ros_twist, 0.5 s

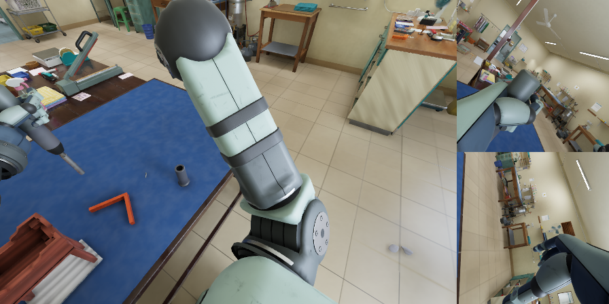R 505 -600 1141, -15 -60 -78, 59 -69 42, 58, tips 13 -10 103, 13 85 105, 5 36 62, -8 34 55. L 532 -140 1233, 4 -100 6, -100 -4 -3, 0, tips 29 -55 86, 17 -33 56, 5 -32 56, -8 -30 50. Base. Head -57 48. Camera 98 -68 1417, 36 -56 -74, -84 -54 0

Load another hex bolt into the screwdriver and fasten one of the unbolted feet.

right_twist: {linear: {x: -0.011, y: -0.022, z: -0.056}, angular: {x: 0.07, y: -0.02, z: 0.02}}
right_gripper: {position: 0.047}
right_thumb: {thumb_x: 0.000, thumb_y: 0.020, thumb_z: -0.004}
right_index: {index_x: -0.001, index_y: -0.019, index_z: -0.004}
right_middle: {middle_x: 0.000, middle_y: 0.000, middle_z: 0.000}
right_ring: {ring_x: 0.000, ring_y: 0.000, ring_z: 0.000}
left_twist: {linear: {x: 0.000, y: 0.001, z: 0.000}, angular: {x: 0.00, y: 0.00, z: 0.00}}
left_gripper: {position: 0.000}
left_thumb: {thumb_x: -0.001, thumb_y: 0.000, thumb_z: -0.002}
left_index: {index_x: 0.000, index_y: 0.000, index_z: 0.000}
left_middle: {middle_x: 0.000, middle_y: 0.000, middle_z: 0.000}
left_ring: {ring_x: 0.000, ring_y: 0.002, ring_z: -0.001}
cmd_vel: {linear: {x: 0.000, y: 0.000}, angular: {z: 0.000}}
head: {pan: 0.00, tilt: 0.00}
